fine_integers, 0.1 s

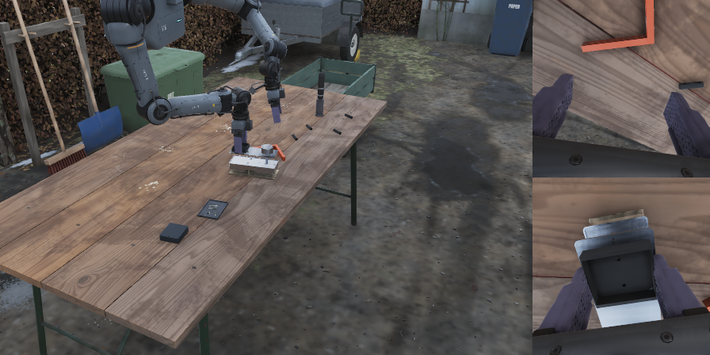R 305 90 114, -1 0 -100, 1 100 0, 61. L 413 289 182, 18 3 -98, -18 98 0, 94. Base. Camera 830 -1661 975, -20 85 -48, 97 23 0
30456,8978,11437,-145,-31356,25,6080,41292,28949,18175,-2609,29519,180,9400,0,0,0

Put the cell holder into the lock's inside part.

30457,8972,11181,-149,-31360,16,5090,41290,28936,18174,-2609,29520,176,9400,11,-5,0
